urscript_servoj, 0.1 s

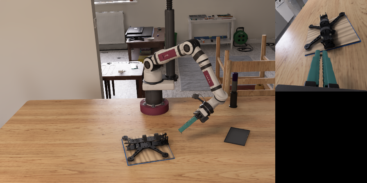R joints -48 58 90 -82 90 -26, 387 144 80, 38 -77 -51, -89 -14 -44, 6. Camera 1703 94 830, -92 -10 -38, -9 99 -6
servoj([-0.8440, 1.0105, 1.5668, -1.4313, 1.5658, -0.4572])
rq_move(236)

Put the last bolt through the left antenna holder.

servoj([-0.8210, 1.0376, 1.6937, -1.6062, 1.6292, -0.6390])
rq_move(254)
